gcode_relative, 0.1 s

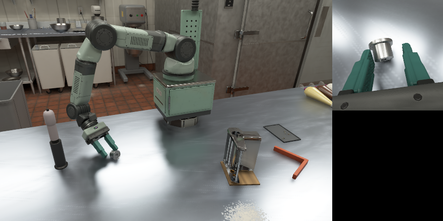R 207 -413 29, 69 43 -58, 52 -85 -1, 44. Camera 975 -466 579, -84 32 -44, 35 94 1

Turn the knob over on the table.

G91 G1 X-5.0 Y-3.1 Z5.7
